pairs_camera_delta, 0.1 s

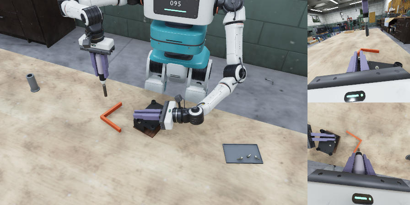R -220 -123 1128, 1 72 69, -95 -21 23, 30. L -74 51 1162, -96 -1 29, 22 -67 71, 10. Base. Camera 918, -1 -73 -68

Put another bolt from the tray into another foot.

R: position x=+0 y=-1 z=-1 rotation rx=+0.0 ry=-0.1 rz=+0.1 grip=-29 | L: position x=+22 y=-3 z=-10 rotation rx=+1.7 ry=+2.1 rz=-3.3 grip=-2 | base forward=+0 left=+0 turn_left=+0.0
